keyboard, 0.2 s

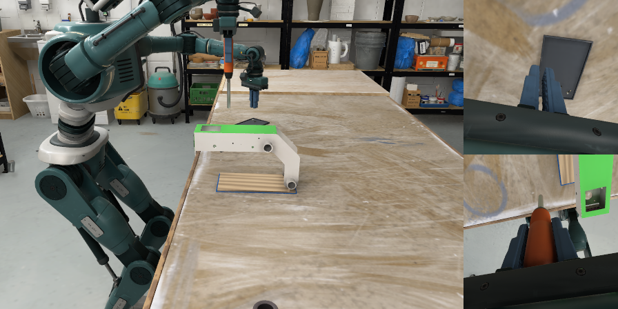R -9 196 1232, 0 100 0, -4 0 -100, 29. L 94 447 1592, 0 100 0, -67 0 74, 6. Base. Camera 560, 0 39 92, 100 0 0

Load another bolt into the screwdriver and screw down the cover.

R> x29 L> d4 f9 w21 q2 z2
